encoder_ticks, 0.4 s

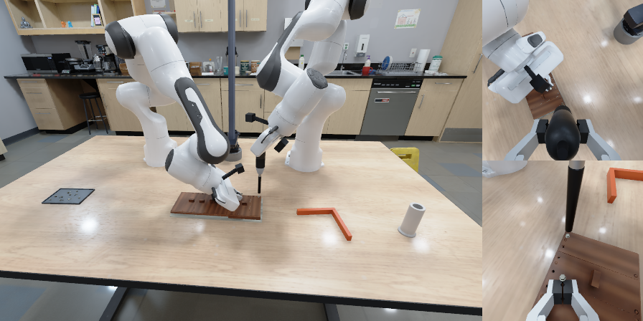R joints 25 33 20 128 90 36 26, 378 68 36, -27 72 -64, 94 34 0, 2. L joints 40 -19 -17 159 39 46 -120, 361 148 215, -23 -49 -84, -91 42 0, 33. Camera 1050 144 532, -88 -8 -46, -9 100 -1
2334,2427,2272,3505,3074,2454,2348,2,2508,1834,1859,3860,2495,2576,685,33

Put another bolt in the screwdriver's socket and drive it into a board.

2335,2432,2272,3503,3076,2452,2346,0,2502,1818,1863,3858,2482,2588,701,1
